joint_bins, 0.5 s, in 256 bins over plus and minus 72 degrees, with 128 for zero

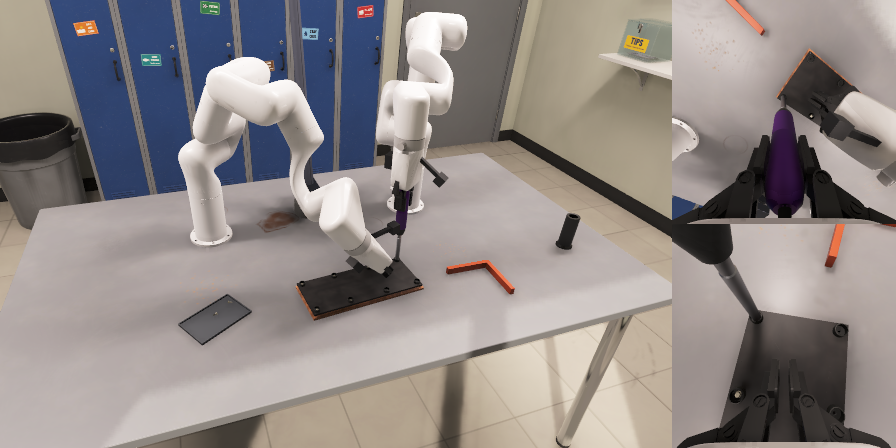R joints 46 27 -5 119 71 38 56, 414 91 44, -16 60 -79, 97 26 0, 10. L joints 34 -24 -4 142 -2 61 71, 359 158 216, 1 0 -100, 64 -77 1, 30. Camera 1318 -363 816, -80 28 -54, 32 95 2

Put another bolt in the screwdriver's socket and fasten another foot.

128 128 128 128 128 128 128 29 128 126 129 123 128 135 128 0
